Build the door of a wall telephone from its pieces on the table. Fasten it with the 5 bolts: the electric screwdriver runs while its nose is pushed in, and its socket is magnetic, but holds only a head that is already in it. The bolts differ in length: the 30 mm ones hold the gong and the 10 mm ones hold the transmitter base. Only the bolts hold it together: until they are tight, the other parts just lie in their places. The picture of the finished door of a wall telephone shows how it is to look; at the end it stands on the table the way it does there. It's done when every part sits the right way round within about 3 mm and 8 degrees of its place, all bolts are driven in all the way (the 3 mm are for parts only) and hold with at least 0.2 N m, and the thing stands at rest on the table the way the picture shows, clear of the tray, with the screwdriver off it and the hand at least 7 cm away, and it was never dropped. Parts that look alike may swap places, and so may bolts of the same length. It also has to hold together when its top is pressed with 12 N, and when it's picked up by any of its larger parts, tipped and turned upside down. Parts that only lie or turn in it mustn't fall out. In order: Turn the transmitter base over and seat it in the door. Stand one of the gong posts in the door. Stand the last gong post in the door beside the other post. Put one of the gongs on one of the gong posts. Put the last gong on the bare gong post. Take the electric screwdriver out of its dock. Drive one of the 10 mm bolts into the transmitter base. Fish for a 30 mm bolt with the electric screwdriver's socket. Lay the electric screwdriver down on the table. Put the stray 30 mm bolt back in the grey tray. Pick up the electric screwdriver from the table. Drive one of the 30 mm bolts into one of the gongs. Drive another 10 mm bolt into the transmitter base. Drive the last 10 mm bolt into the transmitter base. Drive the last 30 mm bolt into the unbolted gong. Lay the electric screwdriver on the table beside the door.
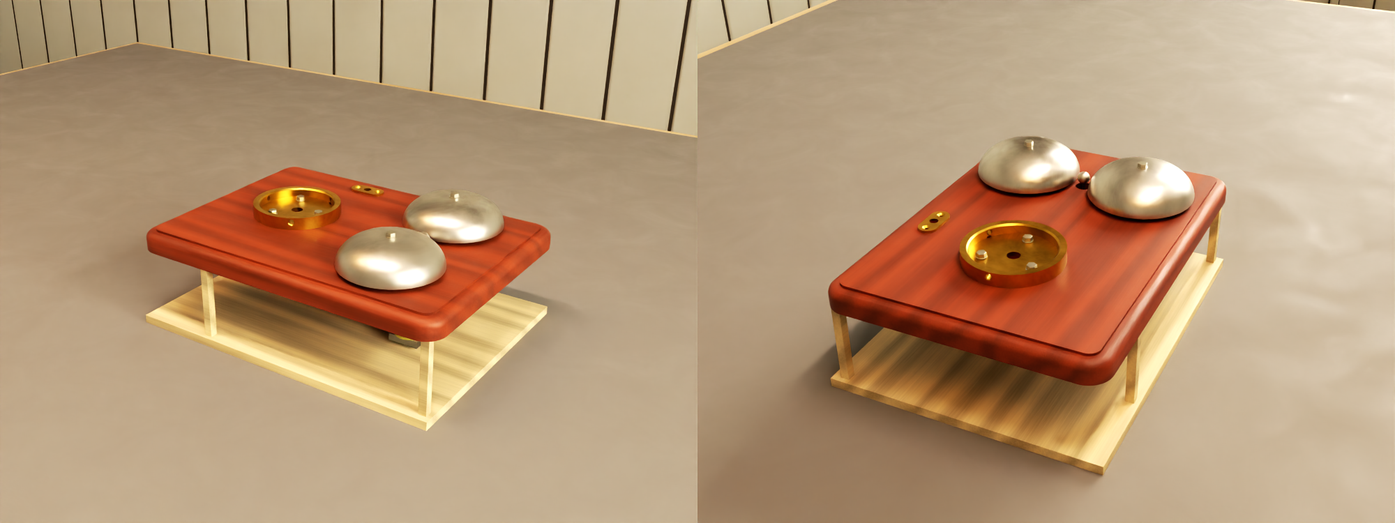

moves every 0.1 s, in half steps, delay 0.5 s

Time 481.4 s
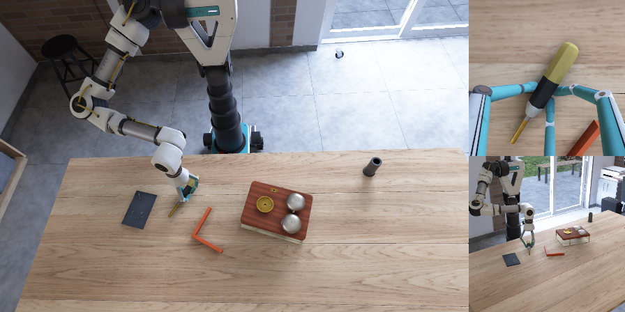C560 R427758355500600499586500449021t500477698i507511695m493512696e354677409

R502494501i479478487
R502486501m520477487
R504476502
R503462503i480477488
R503452503m520477488
R501446503
R501446503m519476488
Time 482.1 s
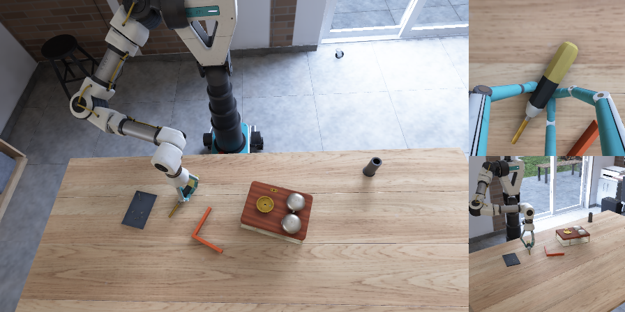C560 R427758354500600499586500449020t500477699i505511695m495511695e354677409

R502454501
R504464502i480476488
R504478502i478479487m522479487
hold
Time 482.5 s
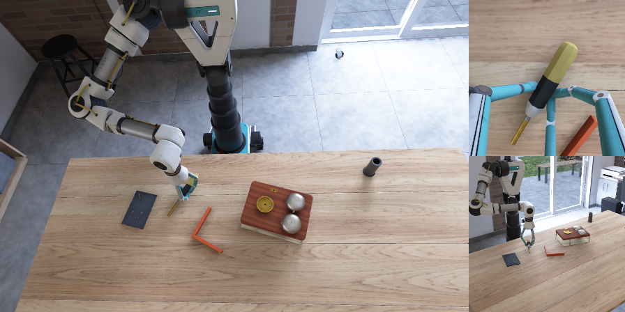C560 R427753354500600498586499449020t500476699i506511695m495511695e353676408

hold
hold
hold
hold
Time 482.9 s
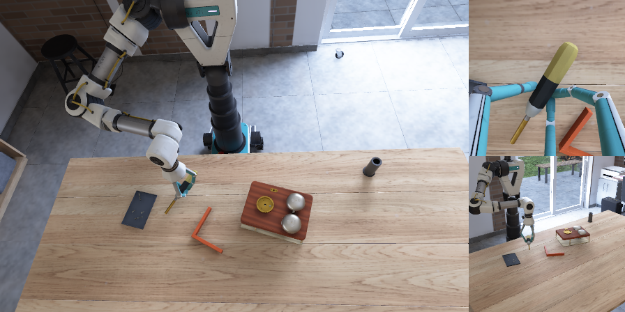C560 R427746354500600498586499449019t500476699i505511695m495511695e352673407

R501496503
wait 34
R502496501500502500500
R498496499497508501500
R494496495497514501500
R487496490495526502500
R482496483492536503500
R473498477488548503500
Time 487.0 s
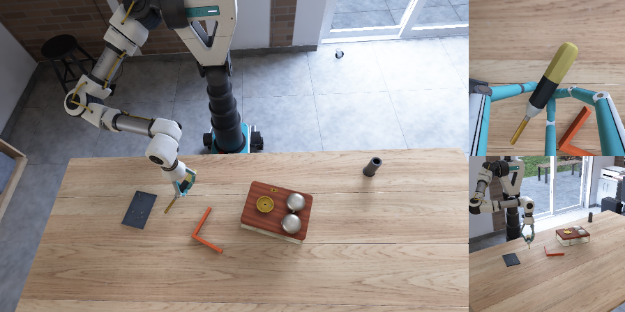C560 R427745355500600498586500449020t500477699i505511695m495511695e352673407

R469498472485558504500e489504515
R464498468483564503500
R464498468481568502500
R462498467482570501500
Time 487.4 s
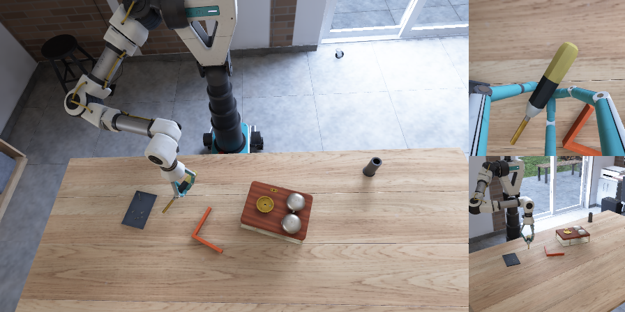C560 R426745354499600498583499445020t500477699i505511695m495511695e352673408

R462498467480570500500
R461496465478570499500
R462498467479570497500
R462498467477570496500
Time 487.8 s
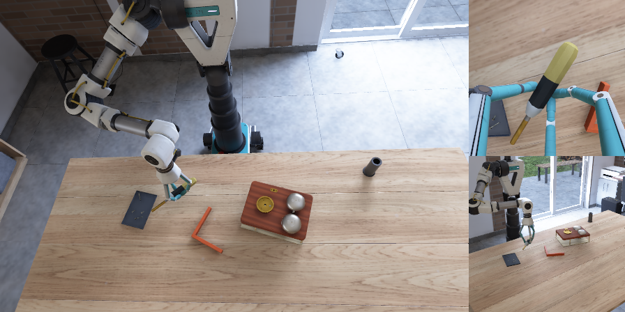C560 R420745349496599491562495422020t500477699i505511695m495511695e351674410

R462498467477568494500e493514519
R462498467475568493500
R462498467474568490500
R462500467475568488500
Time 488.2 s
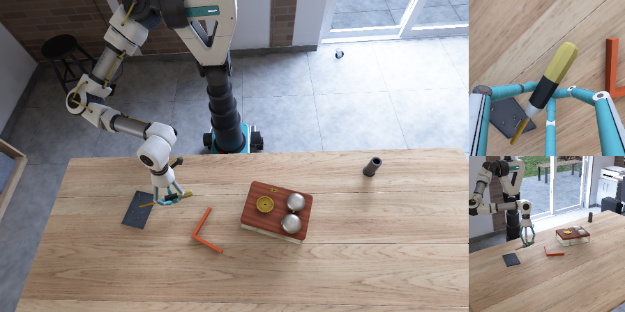C560 R413746343490598483527486405019t500477699i505511695m495511695e350677412

R462500467473566488500
R462498467473566488500
R462498467472564485500e500520520
R462498467472564485500
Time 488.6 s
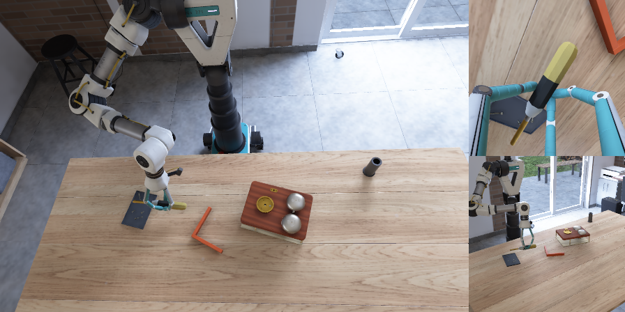C560 R407746337485596476488474404019t500477699i505511695m495511695e349680415

R462498467471564482500
R464500468471562482500
R468498470471558482500
R470498475474550484500e506518516
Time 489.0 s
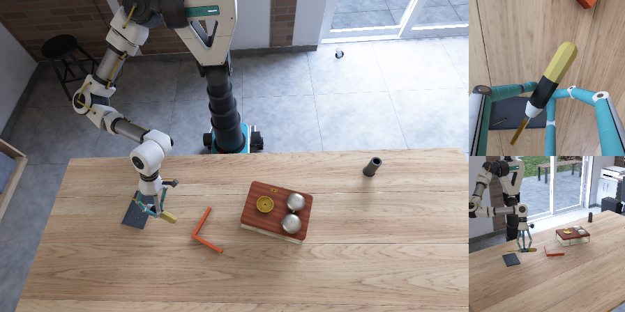C560 R400747331481593468452463420019t500476699i504511695m495511695e350684419

R476496480479540488500
R484498486484528491500
R491498491490518493500
R497496497495510498500
